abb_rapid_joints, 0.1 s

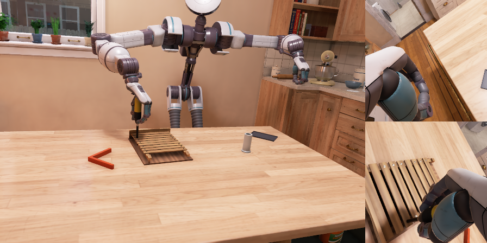R joints 83 71 -72 90 85 -54 -25, 715 -500 137, -5 -21 -98, 76 63 -18, 21, tips 21 39 153, 33 80 154, 9 80 154. L joints 90 91 -70 121 69 -57 36, 598 481 305, 0 0 -100, -100 0 0, 0, tips 24 -50 133, 28 -64 135, 9 -54 88. Torso joints 490. Base. Camera 2050 -702 539, -91 30 -29, 29 96 8
T_ROB_R: MoveAbsJ [82.9,70.5,-71.9,90.4,85.0,-53.5,-25.1], vmax, fine, tool0;
T_ROB_R: g_MoveTo 20.5;
T_ROB_R: Set_thumb [21.1,39.1,152.6];
T_ROB_R: Set_index [32.9,80.3,154.1];
T_ROB_R: Set_middle [9.4,79.7,153.9];
T_ROB_L: MoveAbsJ [90.1,91.3,-70.0,120.9,68.7,-56.8,36.2], vmax, fine, tool0;
T_ROB_L: g_MoveTo 0.0;
T_ROB_L: Set_thumb [24.3,-49.6,133.1];
T_ROB_L: Set_index [28.0,-64.0,134.8];
T_ROB_L: Set_middle [9.0,-54.4,88.2];
Set_torso [489.6];
Set_base [0.0,0.0,0.0];

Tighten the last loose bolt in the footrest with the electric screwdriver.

T_ROB_R: MoveAbsJ [82.8,70.5,-71.8,90.3,85.4,-53.5,-25.2], vmax, fine, tool0;
T_ROB_R: g_MoveTo 5.3;
T_ROB_R: Set_thumb [27.7,61.9,145.0];
T_ROB_R: Set_index [31.4,69.4,151.2];
T_ROB_R: Set_middle [8.9,69.1,149.7];
T_ROB_L: MoveAbsJ [90.0,91.4,-70.1,121.0,68.7,-56.7,36.2], vmax, fine, tool0;
T_ROB_L: Set_thumb [24.5,-50.5,132.7];
T_ROB_L: Set_index [28.0,-63.8,134.0];
T_ROB_L: Set_middle [9.0,-54.4,88.3];
